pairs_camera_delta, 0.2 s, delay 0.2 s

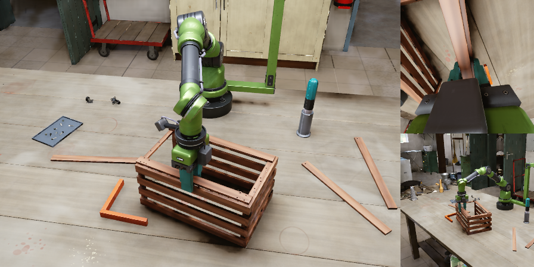R -22 116 933, 0 80 60, -46 53 -71, 31. Camera 805, -1 -79 -61

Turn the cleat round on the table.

position x=+6 y=+1 z=-3 rotation rx=+0.5 ry=-3.9 rz=-3.2 grip=-31
